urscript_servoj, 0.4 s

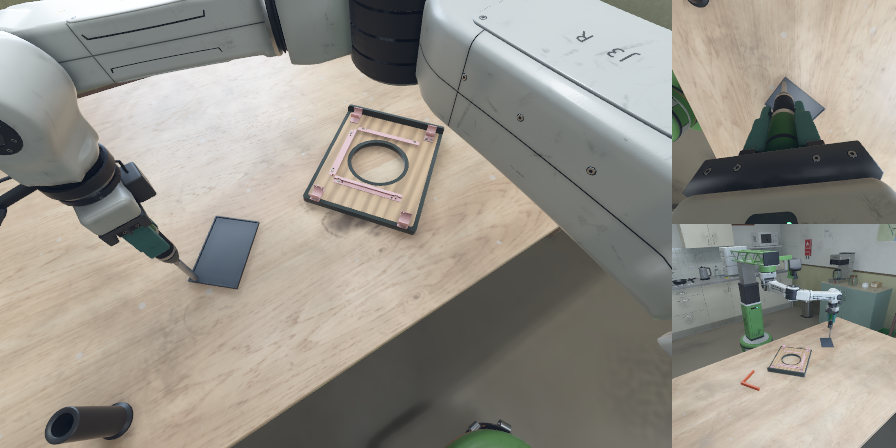R joints 10 89 -97 76 -89 82 -32, 809 282 170, 0 1 -100, 99 14 0, 31. Torso joints 400. Base. Head -31 59. Camera 500 160 545, 44 -27 -86, -52 -85 0
servoj([0.1789, 1.5603, -1.6915, 1.3312, -1.5516, 1.4382, -0.5642])
rq_move(171)
set_torso([0.400])
set_base([0.000, 0.000, 0.0000])
set_head([-0.5458, 1.0326])

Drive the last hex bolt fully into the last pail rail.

servoj([0.2172, 1.5838, -1.6762, 1.3594, -1.5359, 1.4544, -0.5753])
rq_move(255)
set_base([0.000, 0.000, -0.0001])
